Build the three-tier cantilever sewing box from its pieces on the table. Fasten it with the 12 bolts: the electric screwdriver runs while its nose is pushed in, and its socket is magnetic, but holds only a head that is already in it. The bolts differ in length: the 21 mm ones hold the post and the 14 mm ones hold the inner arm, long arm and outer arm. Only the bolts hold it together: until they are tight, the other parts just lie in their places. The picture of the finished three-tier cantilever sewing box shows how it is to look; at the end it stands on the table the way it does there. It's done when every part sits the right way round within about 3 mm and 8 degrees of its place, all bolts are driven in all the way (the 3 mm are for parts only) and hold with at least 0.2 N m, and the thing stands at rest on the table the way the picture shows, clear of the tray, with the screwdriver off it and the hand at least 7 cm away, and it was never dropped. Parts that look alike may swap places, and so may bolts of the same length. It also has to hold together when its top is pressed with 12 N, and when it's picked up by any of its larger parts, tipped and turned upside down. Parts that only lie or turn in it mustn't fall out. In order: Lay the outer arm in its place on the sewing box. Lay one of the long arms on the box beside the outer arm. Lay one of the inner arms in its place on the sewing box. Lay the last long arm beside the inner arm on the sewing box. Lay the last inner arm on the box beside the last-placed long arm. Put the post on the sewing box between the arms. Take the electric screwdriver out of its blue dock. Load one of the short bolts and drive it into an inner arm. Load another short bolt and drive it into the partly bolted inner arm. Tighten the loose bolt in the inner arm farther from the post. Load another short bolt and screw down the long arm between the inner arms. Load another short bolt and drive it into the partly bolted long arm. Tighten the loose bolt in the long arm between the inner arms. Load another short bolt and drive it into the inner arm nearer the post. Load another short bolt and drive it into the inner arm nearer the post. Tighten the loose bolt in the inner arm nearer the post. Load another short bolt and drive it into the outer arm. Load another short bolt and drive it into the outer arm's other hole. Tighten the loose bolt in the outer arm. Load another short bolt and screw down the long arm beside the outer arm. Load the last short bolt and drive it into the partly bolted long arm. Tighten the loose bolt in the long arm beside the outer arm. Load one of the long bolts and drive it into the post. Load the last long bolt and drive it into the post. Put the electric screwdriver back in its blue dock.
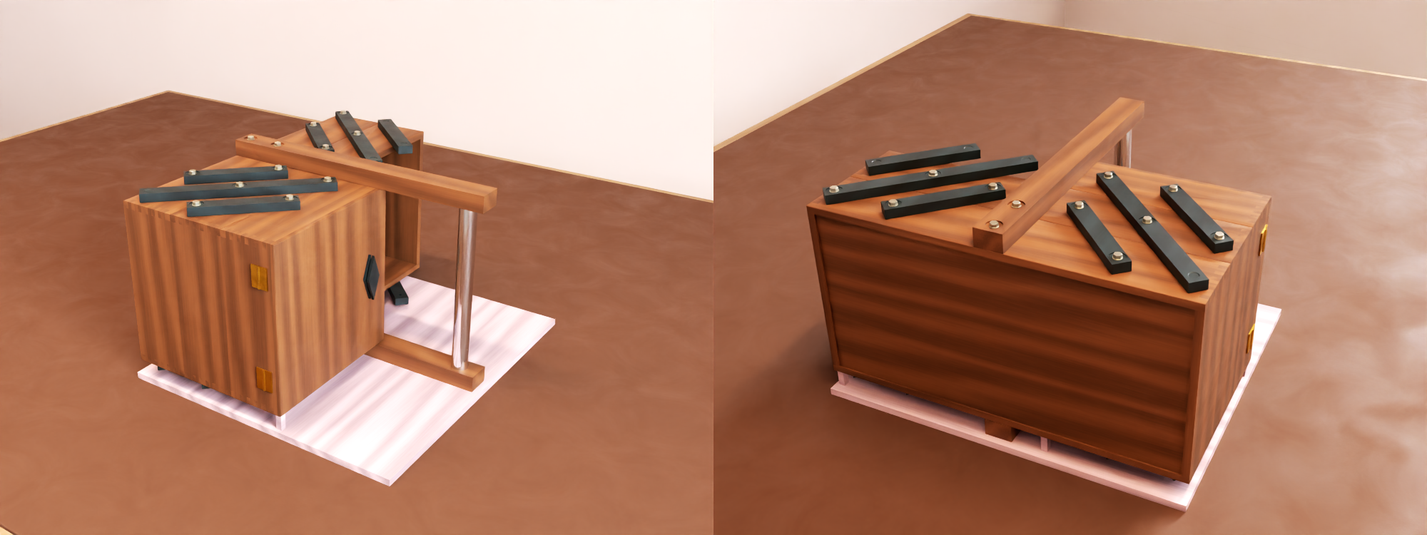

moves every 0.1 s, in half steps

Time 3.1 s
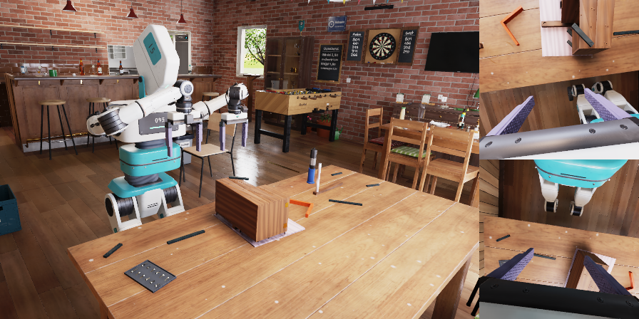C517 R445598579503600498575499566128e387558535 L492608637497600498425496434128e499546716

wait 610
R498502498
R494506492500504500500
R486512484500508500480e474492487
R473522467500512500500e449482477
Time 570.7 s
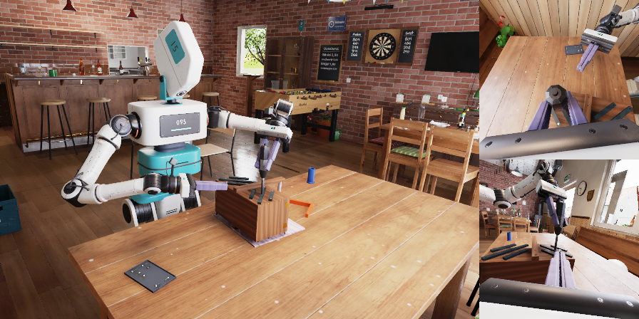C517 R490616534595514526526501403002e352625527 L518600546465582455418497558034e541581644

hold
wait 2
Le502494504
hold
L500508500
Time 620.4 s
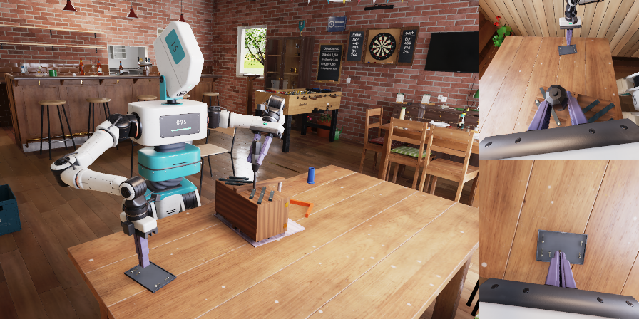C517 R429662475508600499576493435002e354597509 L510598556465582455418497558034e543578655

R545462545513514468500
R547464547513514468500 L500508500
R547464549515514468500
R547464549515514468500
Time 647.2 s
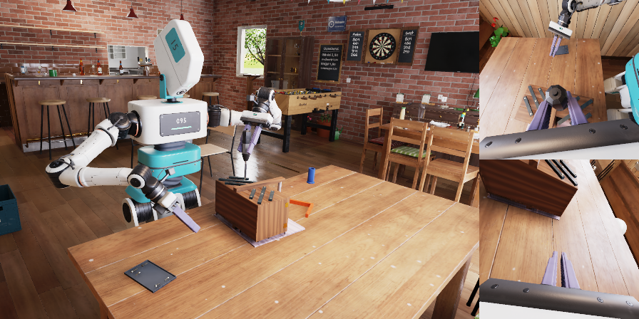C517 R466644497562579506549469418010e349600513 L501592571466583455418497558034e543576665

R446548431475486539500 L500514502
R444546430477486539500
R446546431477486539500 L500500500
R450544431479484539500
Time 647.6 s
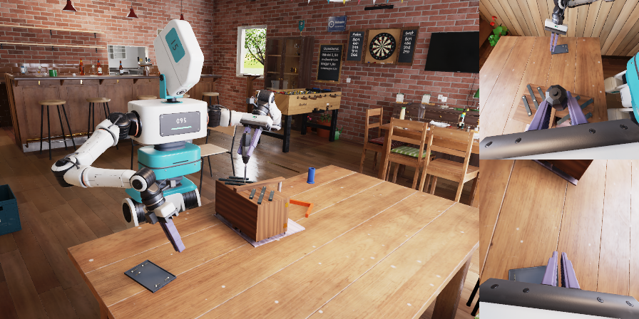C517 R454655482536593496566472430010e357597509 L501594571466583456418497558034e543577666

R454542437483484538500
R461536449485488532500
R469530461487492524500
R481522475492494514500
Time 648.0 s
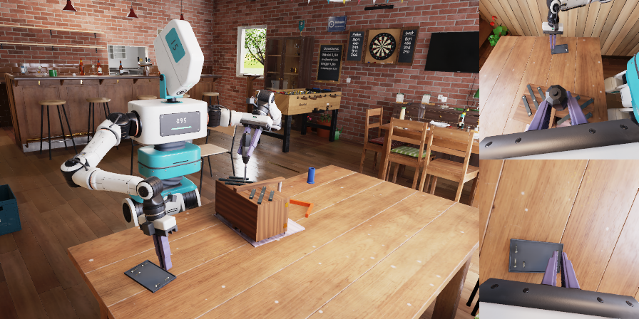C517 R446663470514598488578482440010e365597508 L501594571466583456418497558034e543577666

R490514490
R498506496498500502500
hold
R500500500500500500500
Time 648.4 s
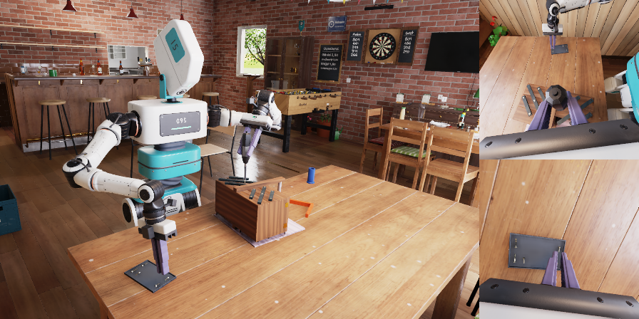C517 R445665469511598487579483442010e366597508 L501594571466583456418497558034e543577666

hold
hold
hold
hold
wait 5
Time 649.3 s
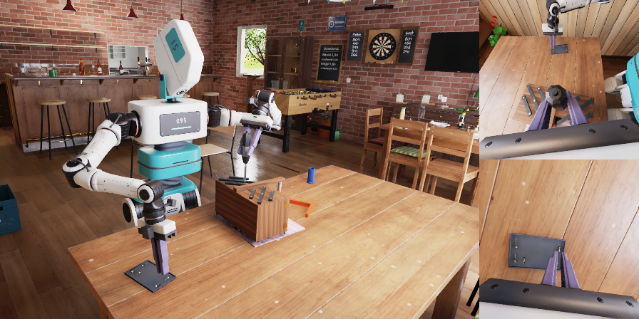C517 R445665469511598487579483442010e366597508 L501594571466583456418497558034e543577666

hold
hold
hold
hold
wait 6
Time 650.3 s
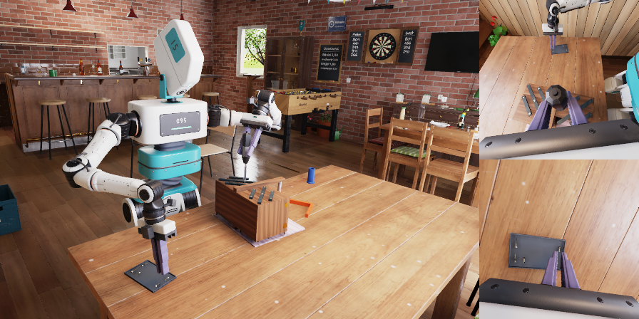C517 R445665469511598487579483442010e366597508 L501594571466583456418497558034e543577666

hold
hold
hold
hold
hold
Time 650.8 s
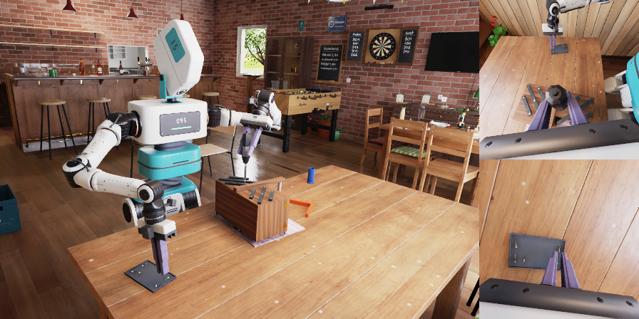C517 R445665469511598487579483442010e366597508 L501594571466583456418497558034e543577666

hold
hold
hold
hold
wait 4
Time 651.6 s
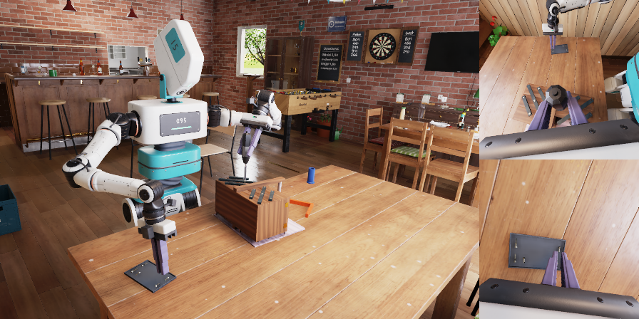C517 R445665469511598487579483442010e366597508 L501594571466583456418497558034e543577666

hold
hold
hold
hold
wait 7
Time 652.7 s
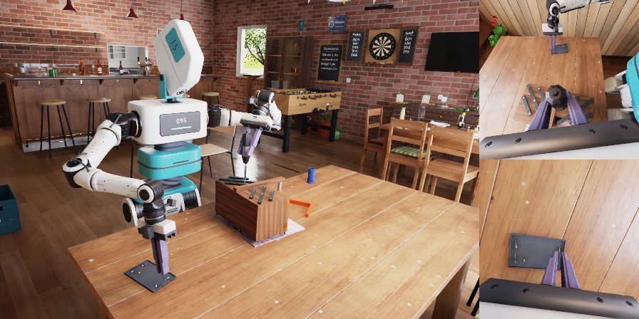C517 R445665469511598487579483442010e366597508 L501594571466583456418497558034e543577666

hold
hold
hold
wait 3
R502506500500496500500
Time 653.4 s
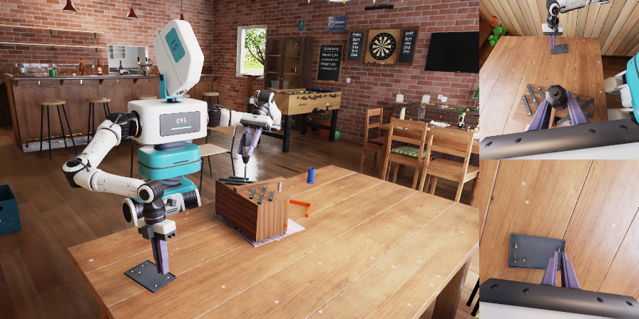C517 R445665469511598487579483442010e366597508 L501594571466583456418497558034e543577666

R502514500500492498500 L498500500
R502524498500490498500 L496504500
R502528496498488498500 L496506500
R504524498 L498506500
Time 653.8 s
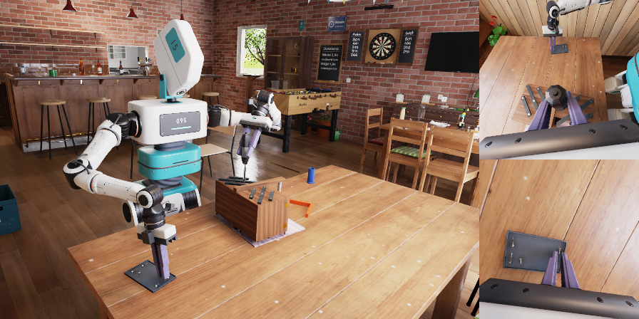C517 R445670469513598487583482448010e366598508 L500595571466583456418497558034e543577666

R502516500500496498503 L500506500
R502510500500498498503
R502506500500500500503 L500502502
R502502500500500500495
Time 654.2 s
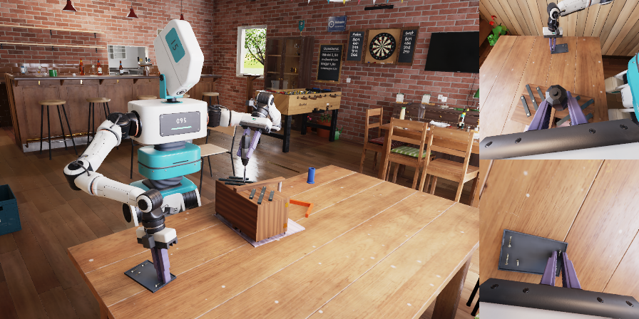C517 R446672469514598487584481449013e366599508 L500597571466583456418497558034e543577666

hold
hold
R500502500
R498500502
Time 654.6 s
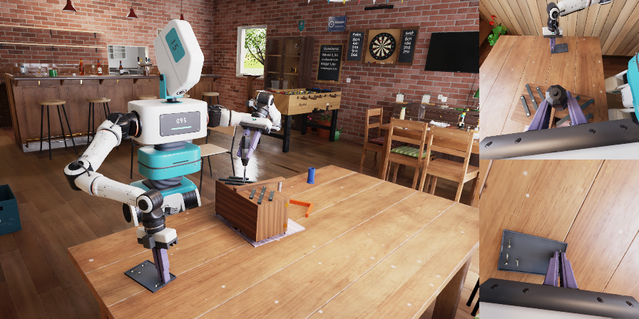C517 R446672469514598487584481449005e366599508 L500597571466583456418497558034e543578667

R496500502
R496500502502502502500
R494500504504504506500
R496502504508508512500
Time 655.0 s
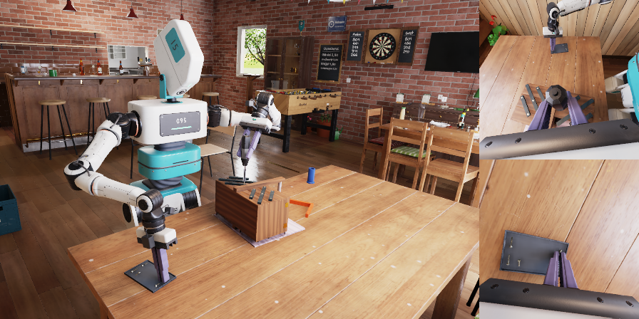C517 R445672469512599489584484448005e366599508 L500597571466583456418497558034e543578666

R498502502512512518500
R500504500512512516500 L500498500
R500504500508510512495
R498504502504506506500
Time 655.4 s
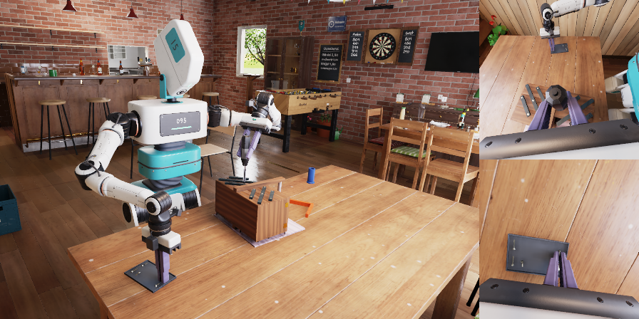C517 R445673469500600496580497440005e376599508 L500597571466583456418497558034e543578666

hold
hold
hold
hold
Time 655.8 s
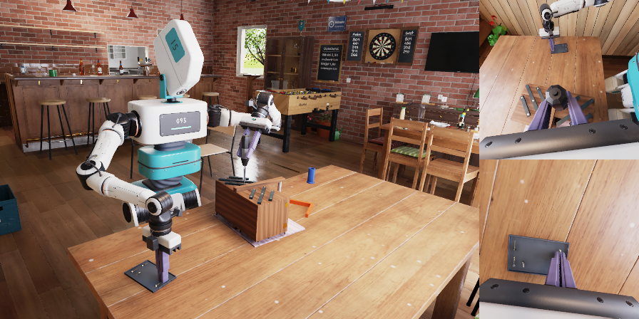C517 R444673469499600496580498439002e377599508 L500597571466583456418497558034e543578666

hold
R502504500
hold
hold
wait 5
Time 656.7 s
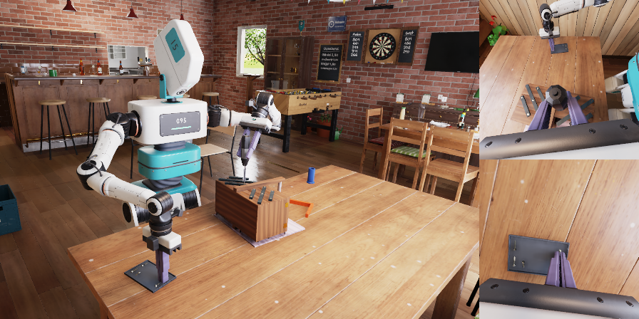C517 R444673469499600496580499439002e377599508 L500597571466583456418497558034e543578666

Re500484494 Le498516492
hold
R502504500500500500500
hold
